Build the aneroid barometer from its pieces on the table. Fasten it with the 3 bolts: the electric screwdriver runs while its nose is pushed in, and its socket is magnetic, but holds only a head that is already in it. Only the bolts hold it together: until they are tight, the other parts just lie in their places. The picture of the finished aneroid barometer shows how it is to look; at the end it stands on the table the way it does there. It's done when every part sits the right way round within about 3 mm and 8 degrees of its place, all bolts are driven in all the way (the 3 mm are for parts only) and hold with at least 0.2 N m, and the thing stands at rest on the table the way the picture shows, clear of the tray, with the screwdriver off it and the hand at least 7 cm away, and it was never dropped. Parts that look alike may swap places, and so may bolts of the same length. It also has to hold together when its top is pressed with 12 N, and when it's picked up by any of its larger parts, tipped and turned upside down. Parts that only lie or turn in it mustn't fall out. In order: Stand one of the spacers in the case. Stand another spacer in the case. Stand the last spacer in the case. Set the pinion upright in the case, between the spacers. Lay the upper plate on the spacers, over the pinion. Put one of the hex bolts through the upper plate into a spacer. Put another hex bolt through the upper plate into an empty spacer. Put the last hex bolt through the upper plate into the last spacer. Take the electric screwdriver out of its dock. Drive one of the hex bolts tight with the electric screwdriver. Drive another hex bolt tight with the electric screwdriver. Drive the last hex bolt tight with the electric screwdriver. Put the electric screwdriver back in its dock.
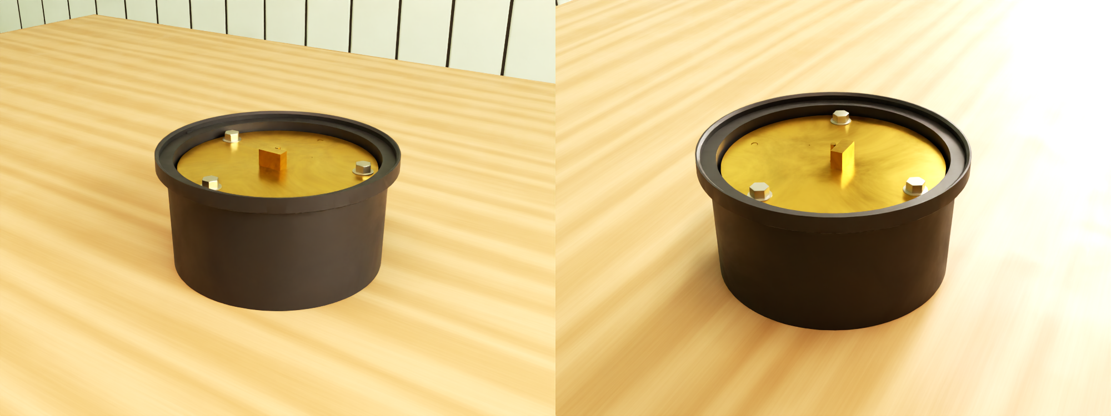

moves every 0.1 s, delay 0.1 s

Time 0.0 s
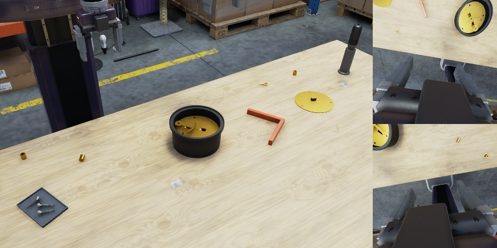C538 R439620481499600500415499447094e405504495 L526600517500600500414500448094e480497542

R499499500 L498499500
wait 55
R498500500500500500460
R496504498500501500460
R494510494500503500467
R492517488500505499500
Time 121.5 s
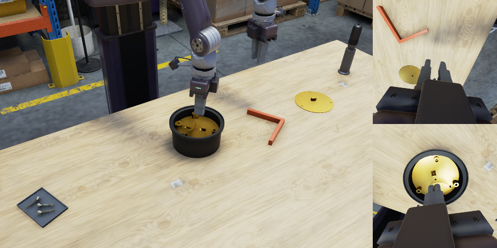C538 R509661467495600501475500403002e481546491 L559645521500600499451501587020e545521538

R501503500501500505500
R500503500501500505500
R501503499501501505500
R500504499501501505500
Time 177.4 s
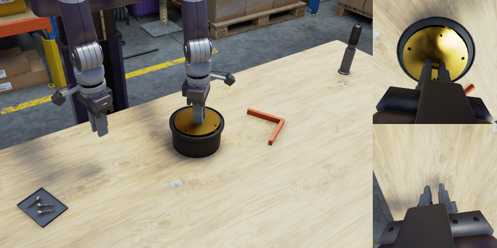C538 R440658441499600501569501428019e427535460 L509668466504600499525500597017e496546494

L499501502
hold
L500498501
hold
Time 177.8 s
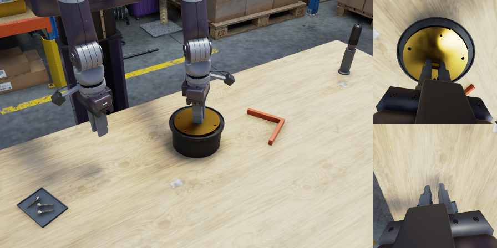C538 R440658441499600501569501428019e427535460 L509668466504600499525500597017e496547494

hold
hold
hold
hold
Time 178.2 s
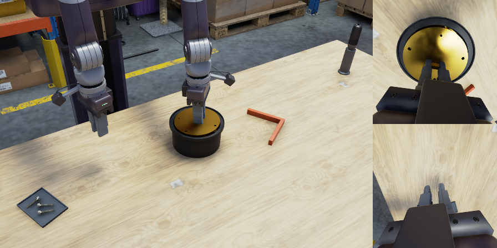C538 R440658441499600501569501428019e427535460 L509668466504600499525499597017e496546494

hold
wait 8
L500496502
L500496502500499501500
L499498501
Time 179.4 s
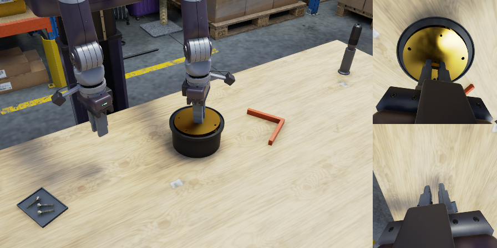C538 R440658441499600501569501428019e427535460 L509667467504600499525500597017e496546494

L499500501
L499500500
L500500500
L500500501
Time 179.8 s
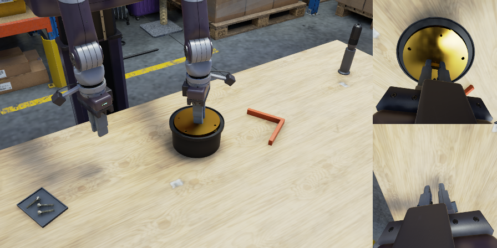C538 R440658441499600501569501428019e427535460 L509668466503600500524500597017e497546494

L499500502
L499500502
L499500501
L500500500
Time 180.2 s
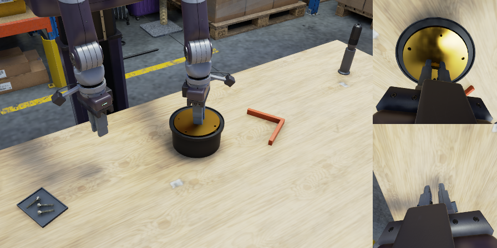C538 R440658441499600501569501428019e427535460 L509668467504600500524500597017e497547494

L499501501
L499501501
L499501501
L499501501
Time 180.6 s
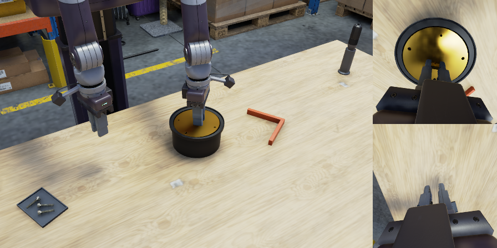C538 R440658441499600501569501428019e427535460 L509670467503600500524500597017e497548494

hold
L500499501499499500500
hold
L500500501500500500500
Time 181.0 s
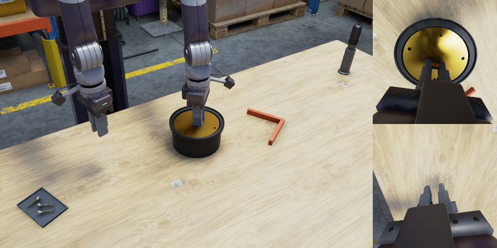C538 R440658441499600501569501428019e427535460 L509670467503600499523500597017e497549494

L500500501500502500500
L500500501
hold
L500499501
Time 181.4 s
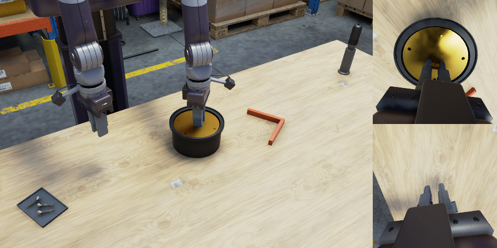C538 R440658441499600501569501428019e427535460 L509671467503600499525500597017e497549494

L500500501500499499500
hold
L500500500
hold
L500500500
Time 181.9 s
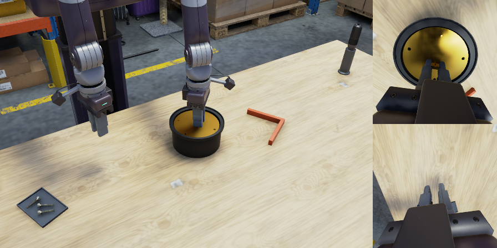C538 R440658441499600501569501428019e427535460 L509671467503600499524500597017e497550494

hold
L500498501
hold
hold
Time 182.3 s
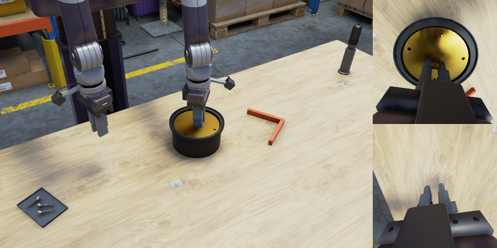C538 R440658441499600501569501428019e427535460 L509671467503600499524500597017e497550494

hold
L499498501
hold
hold
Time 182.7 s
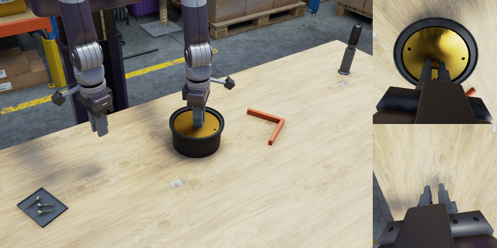C538 R440658441499600501569501428019e427535460 L509671467503600499524500597017e497550494

hold
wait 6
L500497501
L499495501499500498500
L499494501499501497500
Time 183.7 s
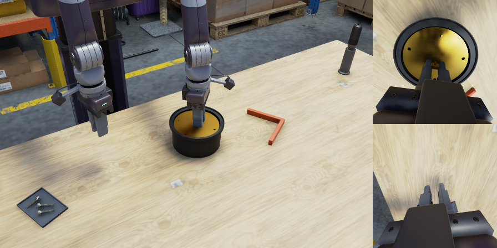C538 R440658441499600501569501428019e427535460 L509671467503600499524500597017e497549494

L499496501499501497500
L499499501499500497500
hold
L499499501
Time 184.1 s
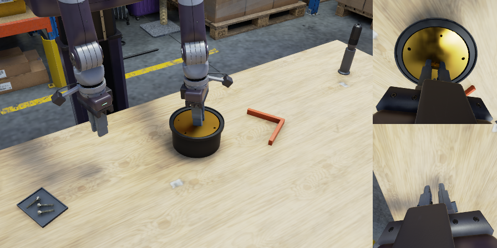C538 R440658441499600501569501428019e427535460 L509670467508600498525500597017e495548493

L500499502500499500500
hold
L500499501500500500500
L500499501500501500500
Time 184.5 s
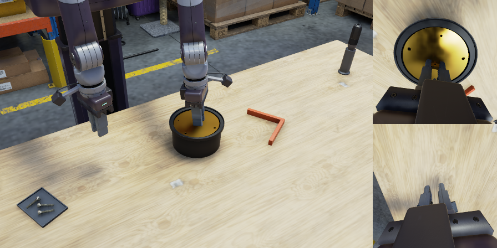C538 R440658441499600501569501428019e427535460 L509670467508600498524500597017e495548493

L500499501500502500500
hold
L499499500500500500500
L499500500500499500500
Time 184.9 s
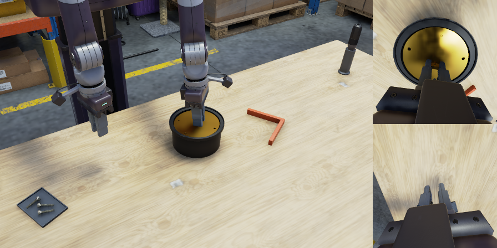C538 R440658441499600501569501428019e427535460 L509670467508600498526500597017e495549493

L499500501
hold
hold
L498500501
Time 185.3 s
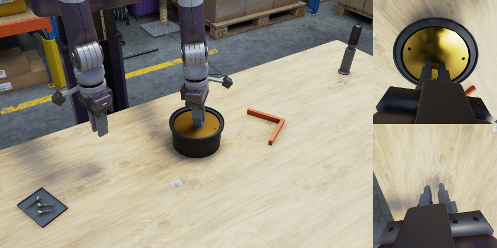C538 R440658441499600501569501428019e427535460 L509671467508600498525500597017e495549493

L499500501
L499500501
L499500501
hold
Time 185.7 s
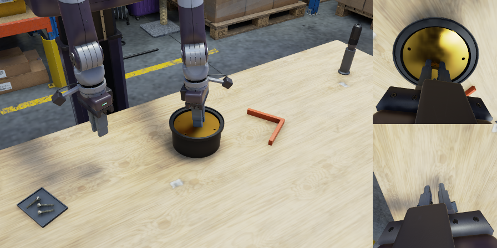C538 R440658441499600501569501428019e427535460 L509671467507600498525500597017e495549493

L499500501
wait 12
L499499501
hold
L498498501
hold
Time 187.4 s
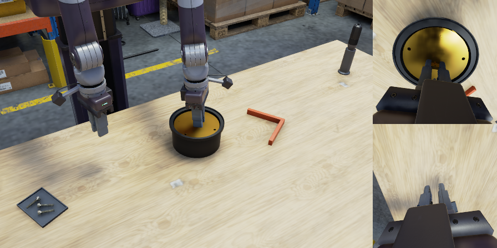C538 R440658441499600501569501428019e427535460 L509671467508600498525500597017e495549493

L499499501499500500515
L499500501499500500510
hold
L499499501
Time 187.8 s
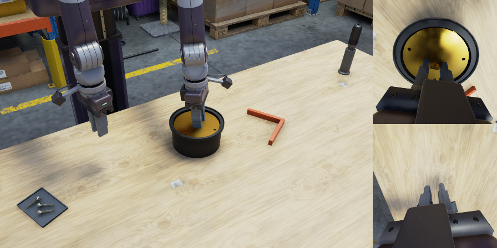C538 R440658441499600501569501428019e427535460 L509671467508600497525501597027e495549493

hold
hold
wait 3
L500496501
L500492501
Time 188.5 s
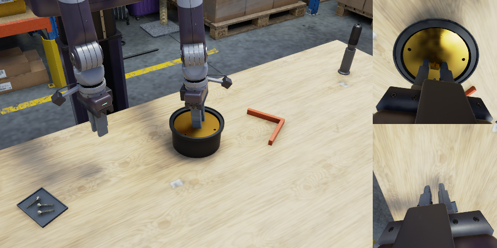C538 R440658441499600501569501428019e427535460 L509671467508600497525501597027e495549493

L501484500
L501479500
L500478500
L498483501
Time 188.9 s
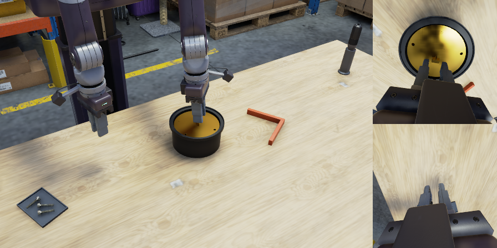C538 R440658441499600501569501428019e427535460 L509665466508600497525501597027e495544494

L498490501
hold
L500499501
hold
hold
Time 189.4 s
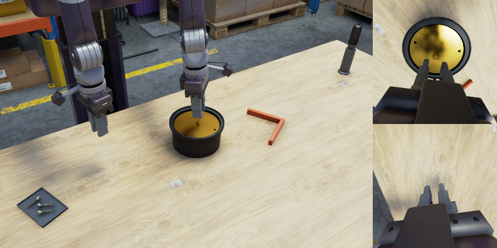C538 R440658441499600501569501428019e427535460 L509661466508600497525501597027e495540494

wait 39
R499499500500500500540
R496501497500502500540
R493503493500505500540
R487507485500508500527
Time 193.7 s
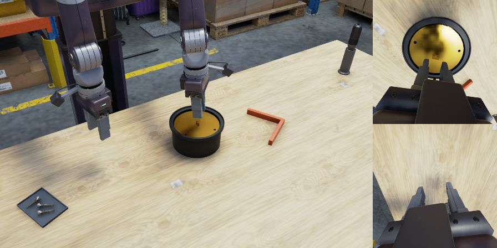C538 R439659440499600501568501426058e426535459 L509661466508600497525501597027e495540494

R481510477500512500500
R474514470500515500500
R471516466499518500500
R470517463499519500500
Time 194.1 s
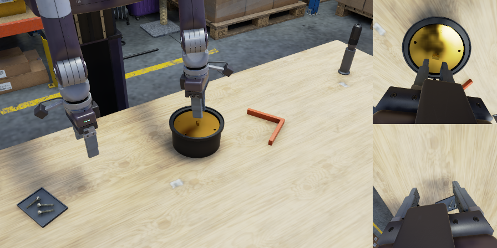C538 R430664429499600502553502415076e420541453 L509661466508600497525501597027e495540494

R470518462499519500500
R470518461499519500500
R471517462499519501500
R474518465499517501500
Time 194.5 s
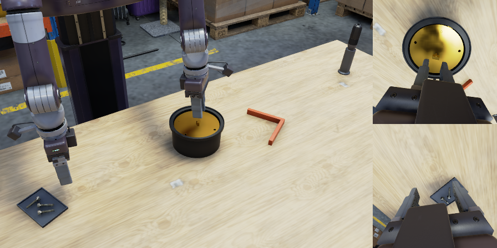C538 R418672413500600502528502404076e410552446 L509661466508600497525501597027e495540495

R477519470499515500500
R483518478499511500500
R488515486499508500500
R493512493
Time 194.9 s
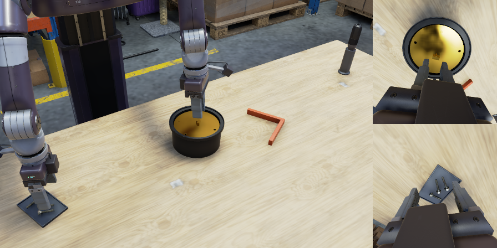C538 R410680402500600502509502400076e402566443 L508661466508600497525501597027e495540495

R497508498
hold
hold
hold
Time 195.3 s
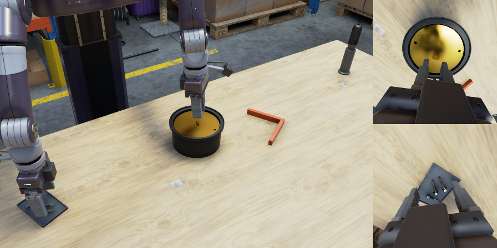C538 R408683400500600501507501400076e401571443 L509661466508600497525501597027e495540494

hold
hold
hold
R500499501
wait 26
R500499501500500501460
R500501501500499501460
R500503502499497500460
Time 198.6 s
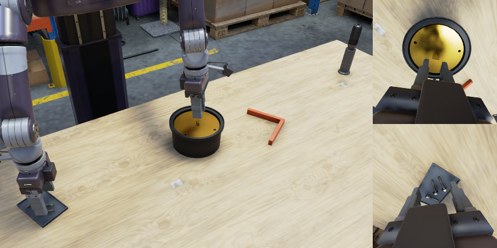C538 R408683400499600501507501400052e401571443 L509661466508600497525501597027e495540494

R500504503499496500472
R500503504500496500500
R500503503500497500500
R500504502500498500500
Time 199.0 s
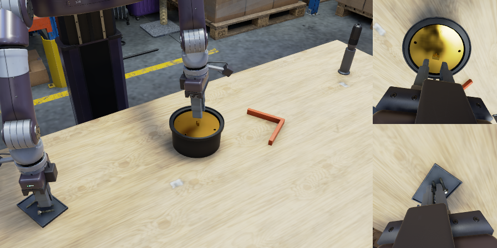C538 R408685401499600501513501401009e401573443 L509661466508600497525501597027e495540494

R500504502
R500503501
R500503501
R500503501
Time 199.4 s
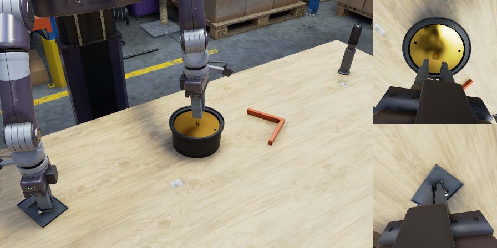C538 R408687401499600501514501401009e401575444 L509661466508600497525501597027e495540494

R500502501
R500501501
R500500501
R500500502
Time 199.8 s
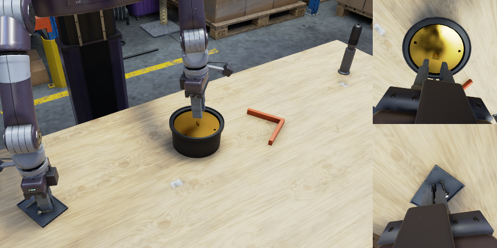C538 R408689401499600501514501401009e401577444 L509661466508600497525501597027e495540494

R500501502
hold
R500500501
R500499501
hold
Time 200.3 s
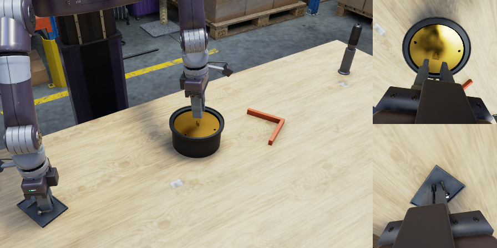C538 R408689401499600501514501401009e401578444 L509661466508600497525501597027e495540494

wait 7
R500499501499500500491
hold
hold
hold
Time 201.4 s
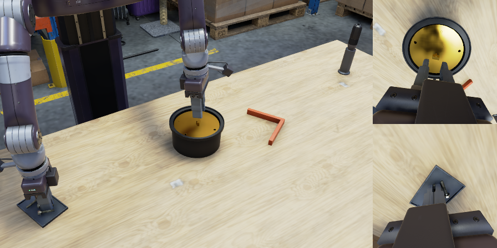C538 R408689401499600500514500401005e401577444 L509661466508600497525501597027e495540494

hold
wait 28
R500498502 L500499501500500500494
R500495501 L499499501500499501500
R501491501 L498498501499498501500
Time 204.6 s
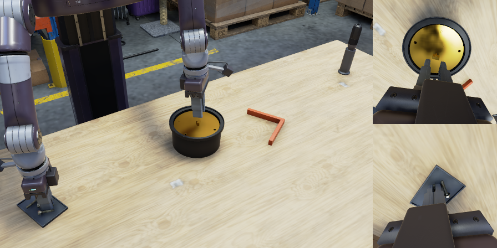C538 R408689401499600500514501401005e401577444 L508661466508600497525501597021e495540494

R502486502501501500500 L497497502498496502500
R503482504501503499500 L495496503498494503500
R506481507502507499500 L494496503498493505500
R509483511503511498500 L493495502498492505500
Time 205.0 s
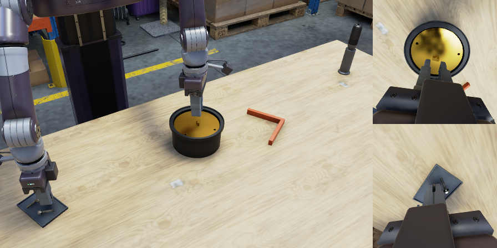C538 R409683402500600501511501401005e401571443 L507660467505600496518503598021e495539495

R512487515503514498500 L494495501498491505500
R515490518504517497500 L494495502498491505500
R515491518504518497500 L494495502497492506500
R514491518504519496500 L494495502497492506500
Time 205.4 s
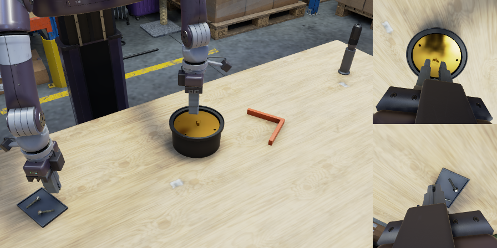C538 R414679408504600505489505401005e403564443 L504659467498600493505507600021e496537496

R514492518505519496500 L493495502498492505500
R515492518505519496500 L492495502498491505500
R516492516505519497500 L492495502498491506500
R516492516505519497500 L493494502498492506500
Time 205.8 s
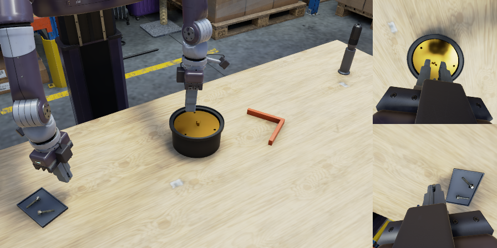C538 R420676415510599509463512408005e405559444 L501657467492599489492510599021e497535497

R517492517505519497500 L493494502499492506500
R517492517505518497500 L493494502499492506500
R516491517506518498500 L493494502499492506500
R516491518507518498500 L493494502499492507500
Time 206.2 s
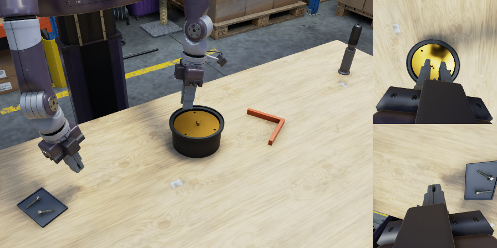C538 R427673421516598512440520422005e408555445 L499655467485598486480511597021e497533498

R516491517507518498500 L493494502499491506500
R516492517507518498500 L493495502499491506500
R516492517507518498500 L493495503500492506500
R516491517507518498500 L493494503500492506500
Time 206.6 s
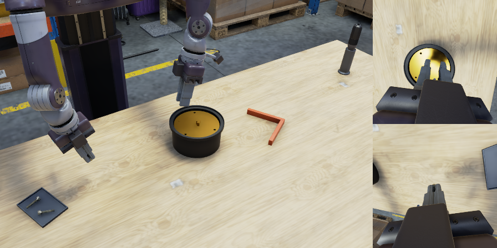C538 R434669428522596517423528443005e411552447 L496653468479596483467510594021e498532500

R516491516508518498500 L493494503499492507500
R516491516508518498500 L493495503499492507500
R516491517508518499500 L493495502500492507500
R516490517508518499500 L492495503501492506500
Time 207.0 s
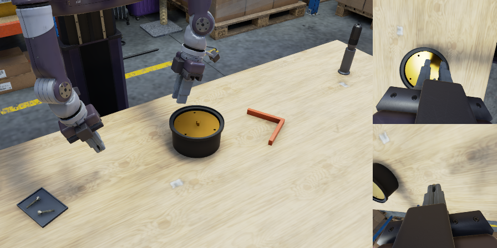C538 R441666434529594520411534468005e413549448 L493651468472594479456507589021e499531501

R516491518509517499500 L492494503501493506500
R515492517510517499500 L492494502500493507500
R515492517510517500500 L493495501500492507500
R515491517510517500500 L494496502501492507500
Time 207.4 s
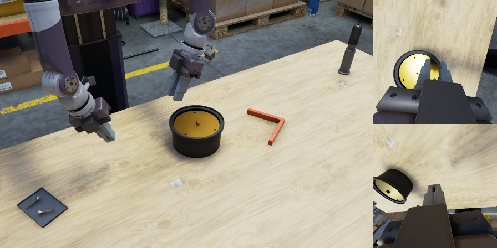C538 R447663441534591524407536496005e416546450 L490649469466591477446501584021e500530502

R515491517510517500500 L494495502501492507500
R515491517510517500500 L493495502500492507500
R516491518510516500500 L493494502501493507500
R516491518510516500500 L493494503501493507500
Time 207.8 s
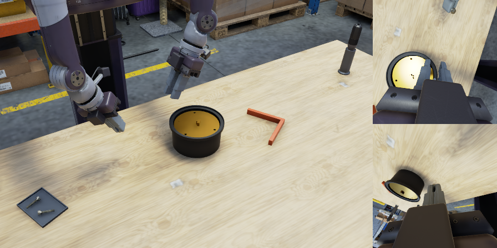C538 R454659448540587528409534524005e419544452 L487647469460588474436494577021e501530503

R516491517511516500500 L492494502501493507500
R516491517511516501500 L492494502501493507500
R516491517512516501500 L492494501502493507500
R515491517512515501500 L493494501502493508500
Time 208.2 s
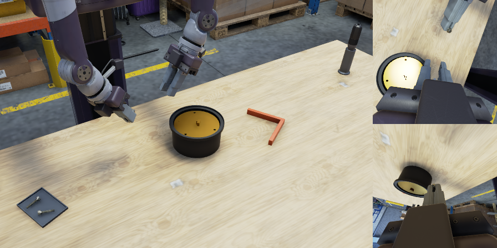C538 R461656455545584531417526550005e423542455 L484645470455584471430486570021e502530504

R515491517512515501500 L493494502502494508500
R516491518512515501500 L493494502502493507500
R516491517512515501500 L492494502502493507500
R515491516512515501500 L493494502501493507500
